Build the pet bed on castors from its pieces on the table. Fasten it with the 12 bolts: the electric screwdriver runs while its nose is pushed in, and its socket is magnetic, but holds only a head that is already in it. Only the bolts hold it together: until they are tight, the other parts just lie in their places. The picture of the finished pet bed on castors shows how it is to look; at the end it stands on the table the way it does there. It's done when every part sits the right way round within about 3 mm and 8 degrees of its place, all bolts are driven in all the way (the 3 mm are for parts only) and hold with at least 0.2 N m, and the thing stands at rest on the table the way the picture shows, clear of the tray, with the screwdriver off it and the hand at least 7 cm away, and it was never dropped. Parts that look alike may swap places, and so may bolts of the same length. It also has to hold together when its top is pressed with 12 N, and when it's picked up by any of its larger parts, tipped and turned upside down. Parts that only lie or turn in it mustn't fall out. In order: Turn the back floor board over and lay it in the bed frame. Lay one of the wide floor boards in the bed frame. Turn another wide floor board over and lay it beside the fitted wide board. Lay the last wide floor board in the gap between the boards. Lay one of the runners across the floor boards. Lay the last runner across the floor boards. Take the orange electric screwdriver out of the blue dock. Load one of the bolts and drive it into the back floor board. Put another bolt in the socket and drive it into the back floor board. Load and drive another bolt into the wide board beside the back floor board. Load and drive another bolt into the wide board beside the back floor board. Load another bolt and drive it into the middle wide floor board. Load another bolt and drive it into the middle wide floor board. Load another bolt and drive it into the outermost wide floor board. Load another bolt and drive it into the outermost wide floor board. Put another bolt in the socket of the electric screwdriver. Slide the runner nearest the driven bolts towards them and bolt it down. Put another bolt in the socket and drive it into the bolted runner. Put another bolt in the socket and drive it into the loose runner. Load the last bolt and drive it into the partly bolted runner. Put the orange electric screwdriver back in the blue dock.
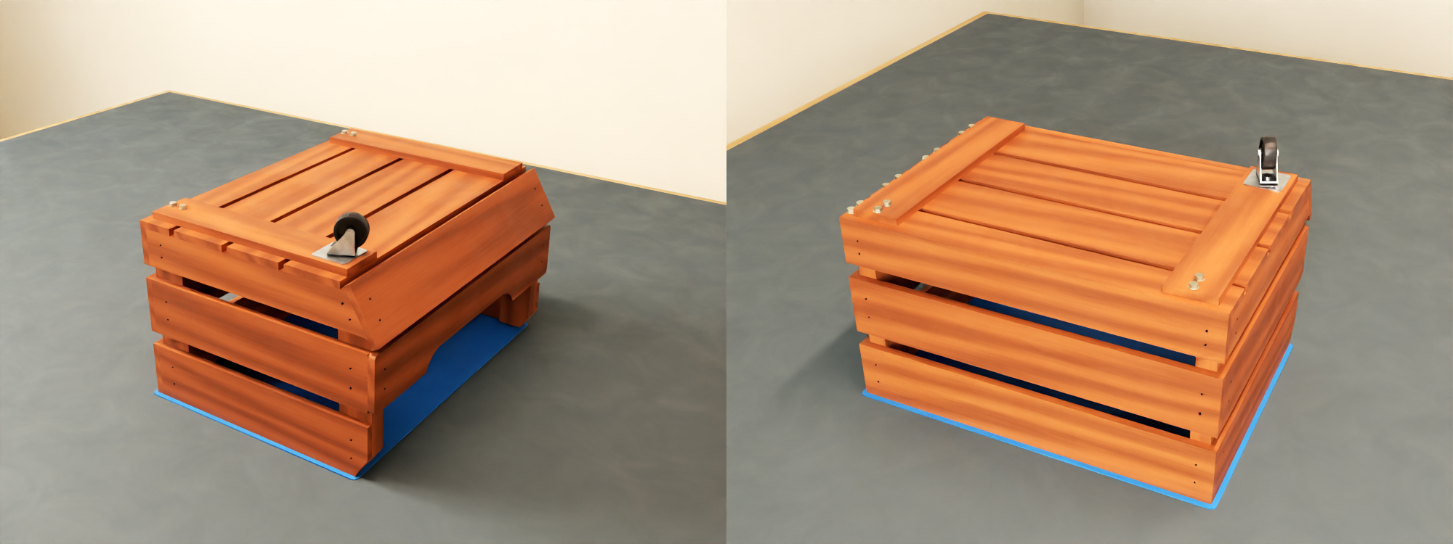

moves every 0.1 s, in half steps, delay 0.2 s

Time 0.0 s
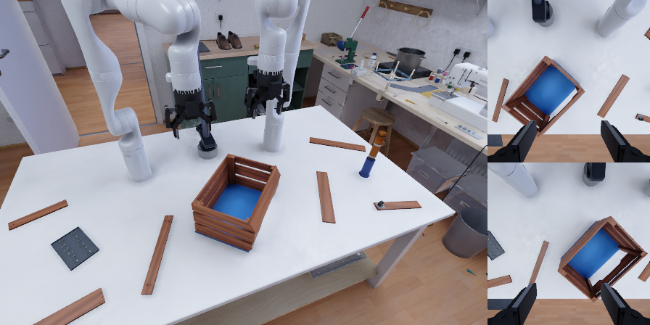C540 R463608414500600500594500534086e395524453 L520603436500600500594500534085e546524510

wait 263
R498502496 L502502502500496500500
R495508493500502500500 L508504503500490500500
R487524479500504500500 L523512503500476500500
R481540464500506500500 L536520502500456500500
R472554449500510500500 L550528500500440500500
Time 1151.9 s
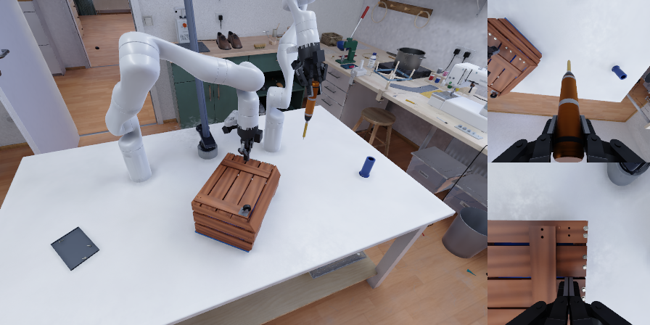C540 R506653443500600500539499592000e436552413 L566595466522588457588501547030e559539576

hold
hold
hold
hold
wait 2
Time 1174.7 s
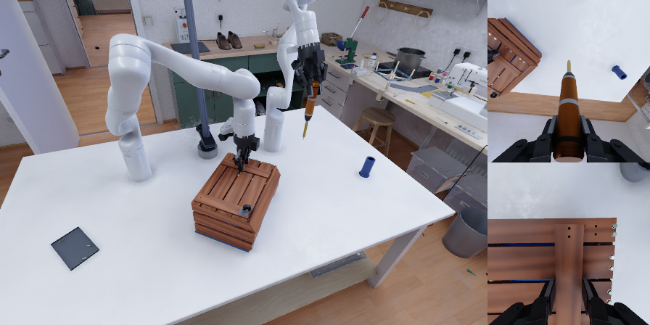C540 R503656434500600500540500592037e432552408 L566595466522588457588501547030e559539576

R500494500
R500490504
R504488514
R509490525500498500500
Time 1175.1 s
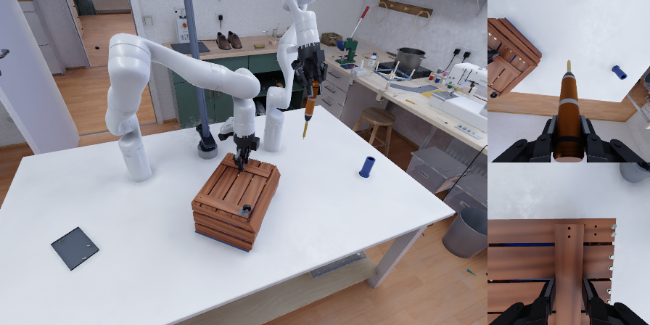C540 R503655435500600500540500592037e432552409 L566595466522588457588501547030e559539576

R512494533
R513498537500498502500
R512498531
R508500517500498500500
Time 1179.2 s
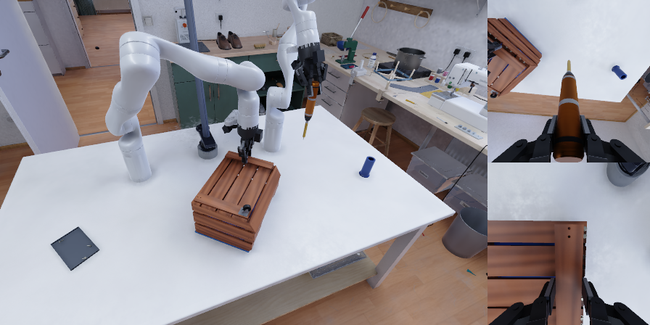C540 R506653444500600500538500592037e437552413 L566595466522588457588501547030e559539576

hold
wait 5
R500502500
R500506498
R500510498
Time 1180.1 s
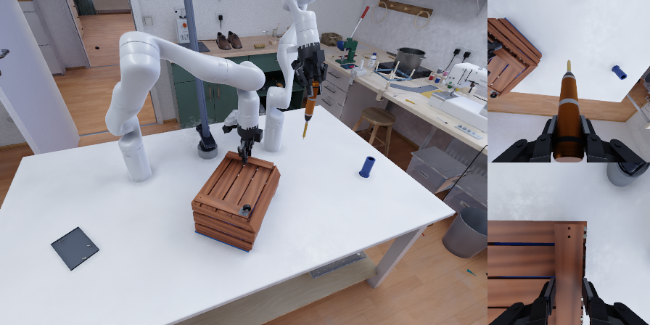C540 R506653444500600500538499592037e437552413 L566595466522588457588501547030e559539576

R500510498
R500510500
R500508500
hold
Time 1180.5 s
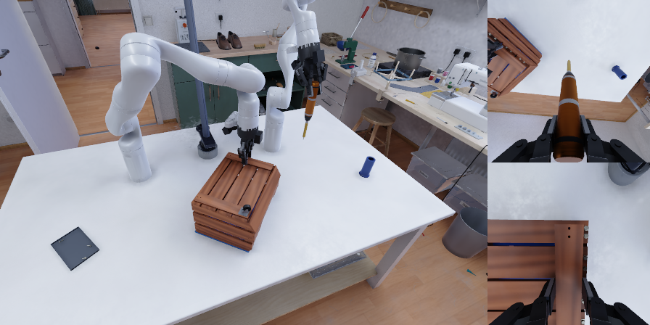C540 R506655443500600501538500592037e437552412 L566595466522588457588501547030e559539576

R500504498
R502504498
R502504500
hold
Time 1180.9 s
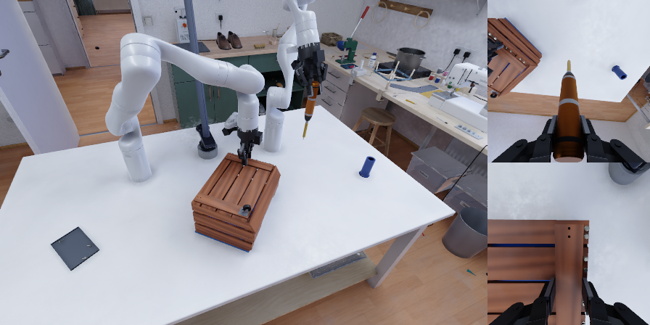C540 R506656443500600501538499592037e437553412 L566595466522588457588501547030e559539576

R500502502
R498504502
R498502502
R496502500
R498502498
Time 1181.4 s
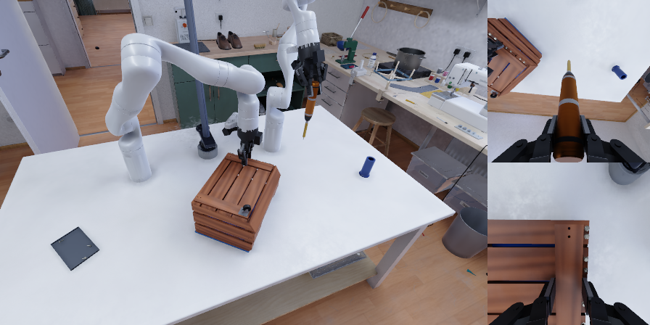C540 R506656443500600500538500592037e438553412 L566595466522588457588501547030e559539576

hold
R500502498
R502502498
R500502500
hold
R498502500
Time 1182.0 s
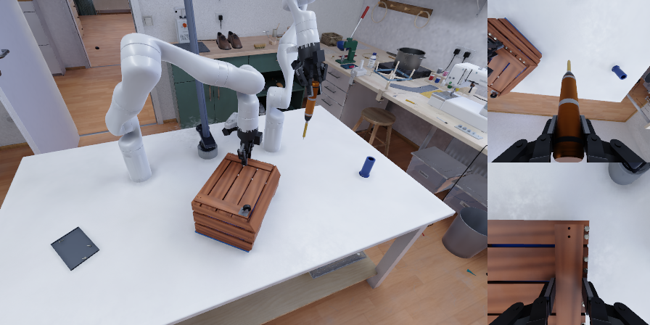C540 R506656443500600501538500592037e437552412 L566595466522588457588501547030e559539576

hold
hold
hold
hold
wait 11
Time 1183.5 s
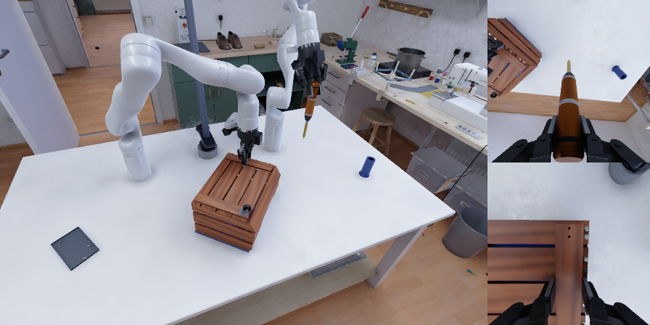C540 R506656443500600501538499592037e437552412 L566595466522588457588501547030e559539576

hold
hold
hold
hold
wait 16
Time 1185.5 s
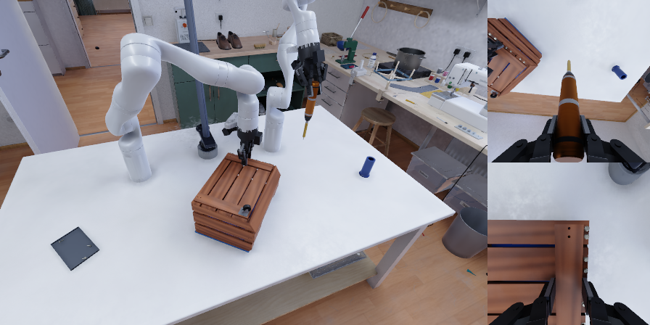C540 R506656443500600501538499592037e437552412 L566595466522588457588501547030e559539576

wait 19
R498502500500500500515
R498502500500500500510
hold
hold
hold
hold
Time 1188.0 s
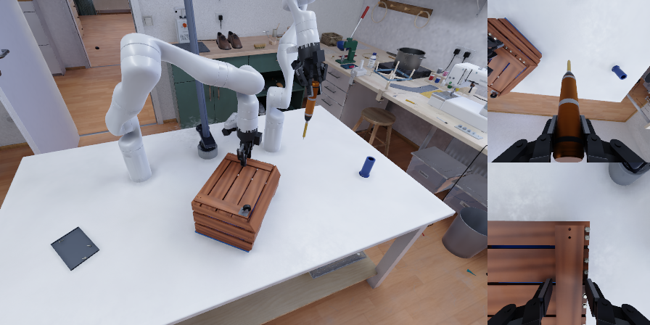C540 R506656443500600501538500592047e437552412 L566595466522588457588501547030e559539576

hold
hold
hold
hold
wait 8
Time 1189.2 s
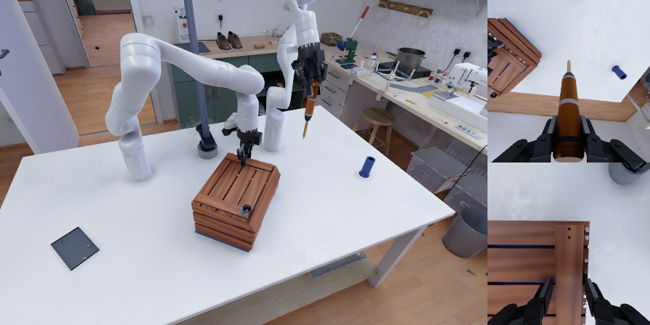C540 R506656444500600501538499592047e437552412 L566595466522588457588501547030e559539576

hold
hold
hold
hold
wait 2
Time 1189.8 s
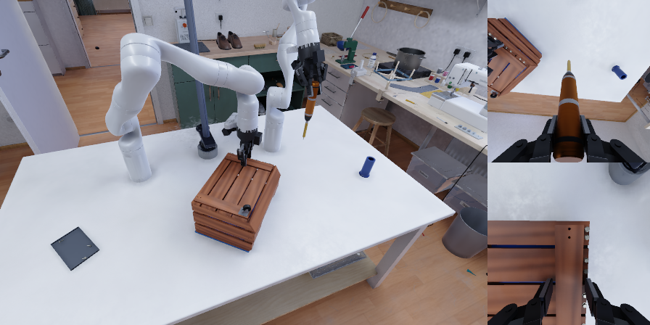C540 R506656444500600501538499592047e437552412 L566595466522588457588501547030e559539576

hold
hold
hold
hold
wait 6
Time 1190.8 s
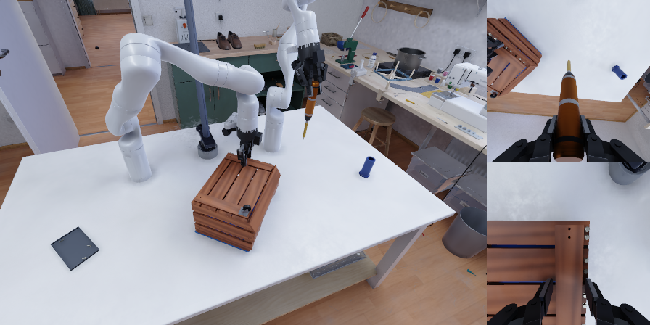C540 R506656444500600501538499592047e437552412 L566595466522588457588501547030e559539576

hold
hold
hold
hold
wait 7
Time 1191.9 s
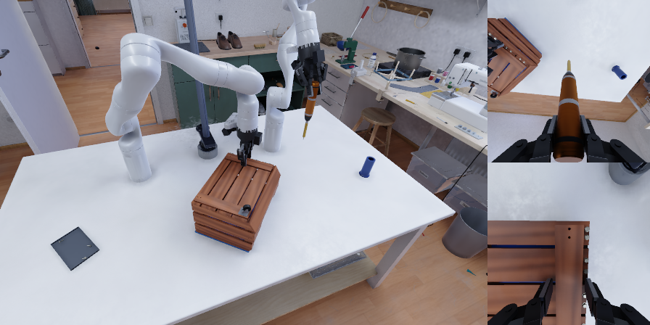C540 R506656444500600501538499592047e437552412 L566595466522588457588501547030e559539576

hold
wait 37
R502498500
R502494500
R496480499500504500500
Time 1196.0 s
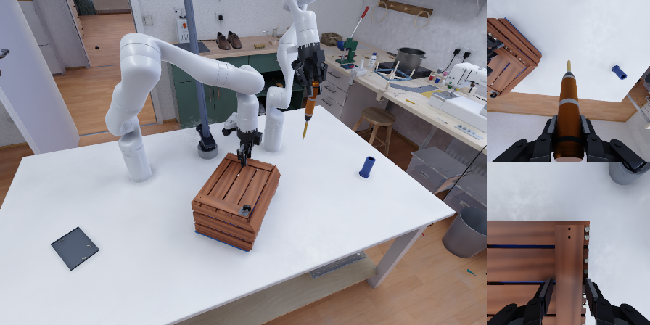C540 R506656443500600501538499592047e437552412 L566595466522588457588501547030e559539576

R487468494500510500500 L498496500
R468466482500528500500 L489494493
R442474471500550500500 L478492483
R424484469500568500500e417436543 L458496469
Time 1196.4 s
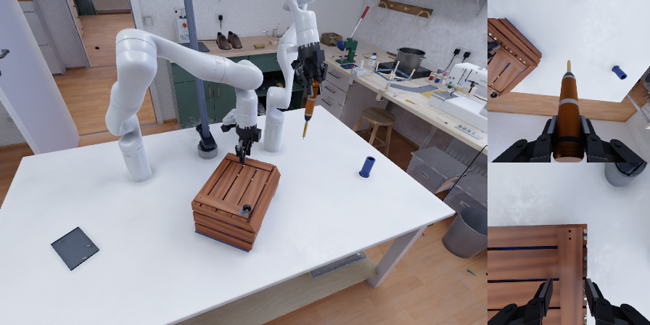C540 R504651443500600501544499590047e435550413 L566595466522588457588501547030e559539576

R413494468500578500500e412426573 L441500459
R407496465500582500500 L424502455
R402496460500586500462 L416502458
R404498457502586500500 L415502464
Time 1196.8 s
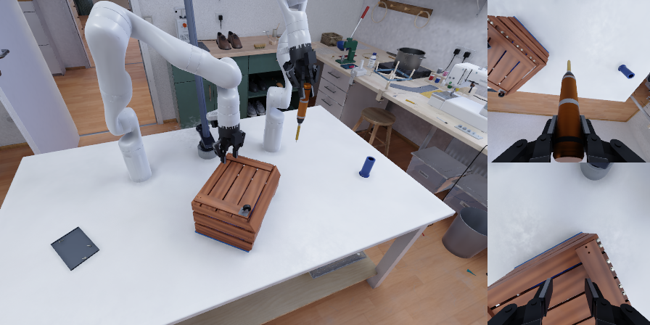C540 R485648435500600500587500550047e414534426 L553595457522588457588500547030e556534567

R414500456502586500500 L416504472
R427498445500586502500 L411504479
R437498433500584502500 L405502484
R442500425500584500500 L400504488
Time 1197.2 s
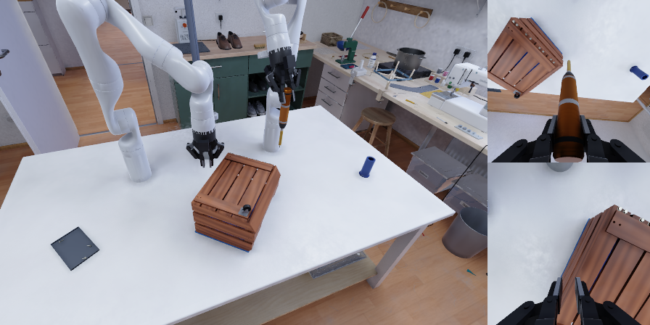C540 R466648425500600500599500487008e399528437 L535596451522588457588501547030e553529555

R444502422500584500500 L396508491
R440502423500582500500 L395510495
R434504426500578500500 L397508497
R429512432500572502500 L403506500
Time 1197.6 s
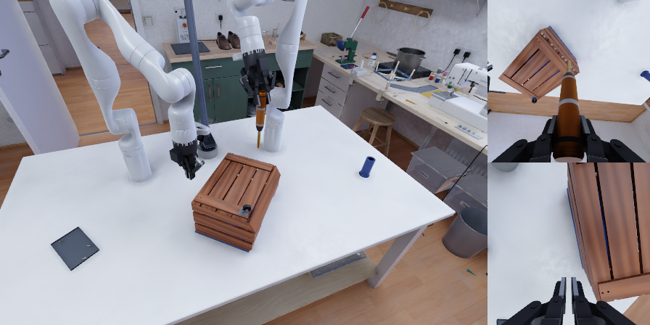C540 R455648410500600500577500437007e396526440 L515597449522588457588500547030e551525544

R426522441500568502500 L412506503
R420530441500564500500 L430510503
R416534438498564500500 L454516500
R412534442498564500500 L478516499
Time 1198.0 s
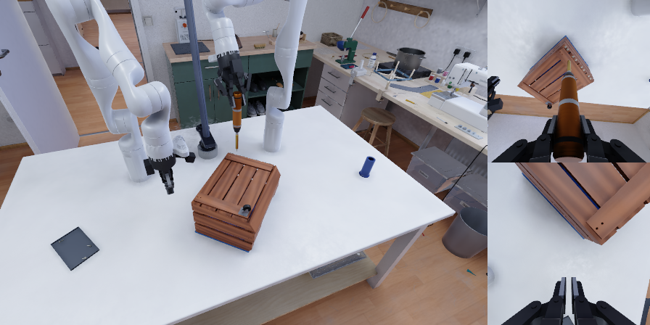C540 R437653395500600501528501404008e392526439 L494599449522588457588501547030e545523522

R411532449498564500500 L490510499
R406530459498564500500 L498504500
R399530466500564500500
R396530475500564500500 L502498500500500498500
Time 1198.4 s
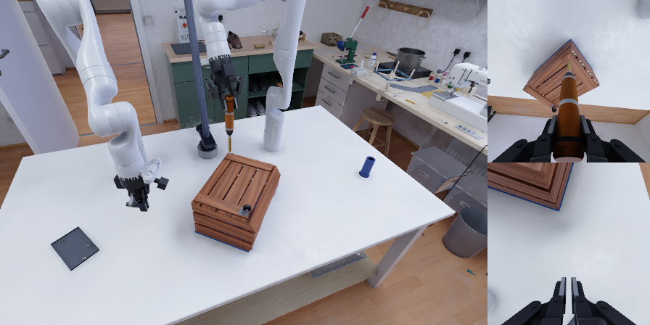C540 R418660384500600500480500402008e389527435 L491602449522588457589501547030e543523518

R397532481498564502500 L500498500
R399532484498564502500
R398532488500564500500
R399532494500564500500
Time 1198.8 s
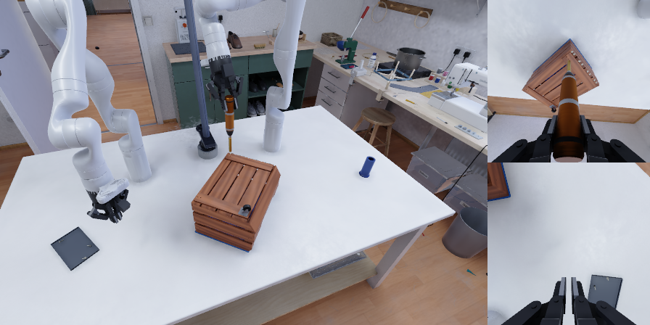C540 R395667379500600500436500423008e385529432 L491602449522587457589500547030e543523518

R399532500498566502500
R402534508498570502500
R407532512498576500500
R409534515500580500500
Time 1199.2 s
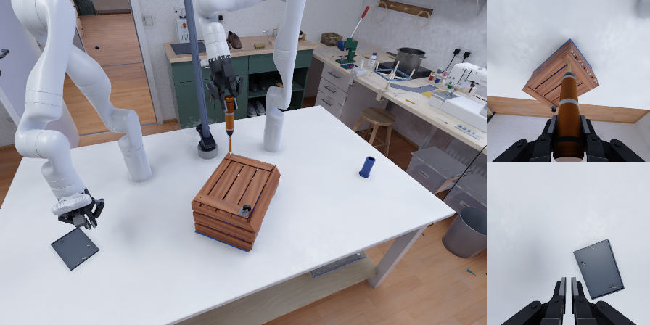C540 R376673379500600500410500457007e382530428 L491602449522588457589500546030e543523518

R410536519500584502500
R413540517500582502500
R418540508500578500500
R435538498500560500500
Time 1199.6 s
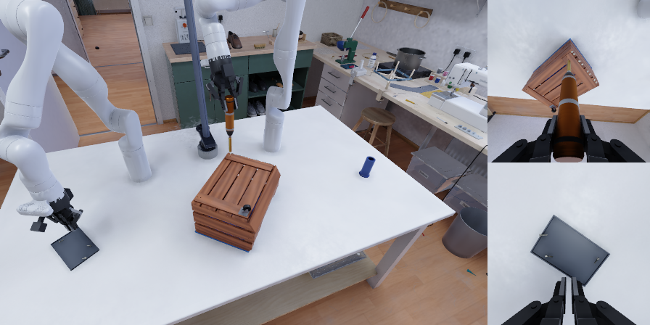C540 R355682383500600500403500524008e374535419 L491602449522587457589500546030e543523518

R461532493500540502500
R483524490498520502500
R493514495
R498506500
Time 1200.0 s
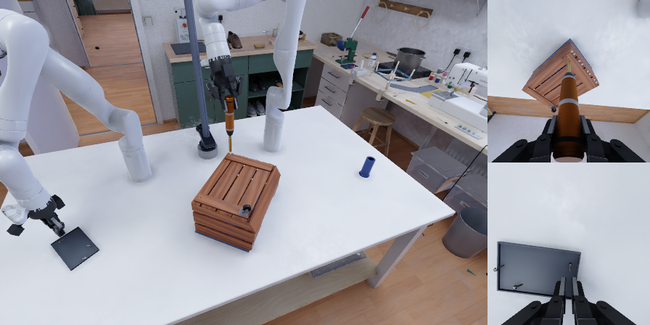C540 R345689382500600500416500555008e369540412 L491602449522587457589500546030e543523518

R500502500500500500500
hold
hold
hold
